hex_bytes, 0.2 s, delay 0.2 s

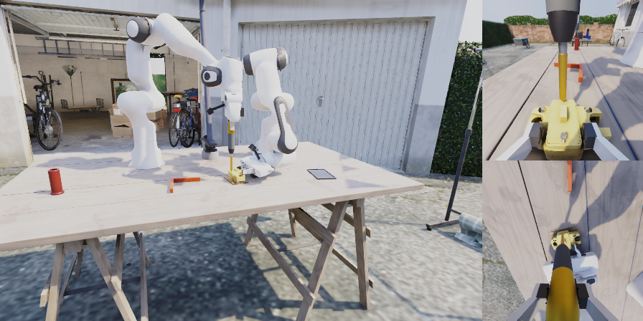R -39 192 1208, 0 100 0, -18 0 98, 31. L 13 397 1231, -90 16 -41, -42 0 91, 45. Camera 448, 1 28 96, 100 -2 0

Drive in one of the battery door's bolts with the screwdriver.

7F3801812800800800FFF8008008008008008006F9
